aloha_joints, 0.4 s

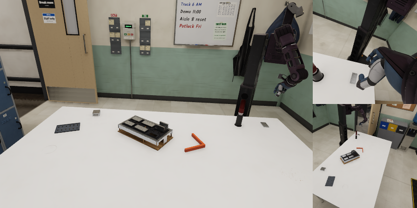R joints 14 112 -73 95 -42 72 44, 100 -483 245, -30 -8 -95, -21 98 -2, 27, tips 13 12 91, 13 66 91, 5 37 62, -8 34 56, -17 32 50. Torso joints 777. Base. Camera 86 -1863 671, -50 77 -41, 83 55 2
[0.237, 1.958, -1.275, 1.656, -0.732, 1.265, 0.772, 0.34, 0.013, 0.012, 0.091, 0.013, 0.066, 0.091, 0.005, 0.037, 0.062, -0.008, 0.034, 0.056, -0.017, 0.032, 0.050, 0.777, 0.000, 0.000, 0.000]

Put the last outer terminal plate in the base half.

[0.244, 1.955, -1.294, 1.652, -0.713, 1.244, 0.770, 0.37, 0.013, 0.010, 0.091, 0.012, 0.068, 0.091, 0.005, 0.037, 0.062, -0.008, 0.034, 0.055, -0.017, 0.032, 0.050, 0.777, 0.000, 0.000, 0.000]
